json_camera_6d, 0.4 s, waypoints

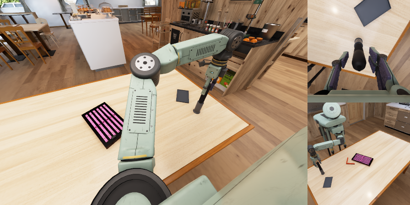R 298 -75 581, 0 71 71, 71 -50 49, 56. Base. Head -26 45. Camera 551, 0 -71 -71
{"arm": {"position": [0.298, -0.075, 0.581], "rotation": [-0.701, -0.504, 0.505, 0.713, -0.497, 0.494], "gripper": 0.056}, "base": [0.000, 0.000, 0.000], "head": [-0.456, 0.787]}

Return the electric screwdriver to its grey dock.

{"arm": {"position": [0.299, -0.122, 0.532], "rotation": [-0.701, -0.505, 0.503, 0.713, -0.497, 0.495], "gripper": 0.056}, "base": [0.000, 0.000, 0.000], "head": [-0.455, 0.787]}
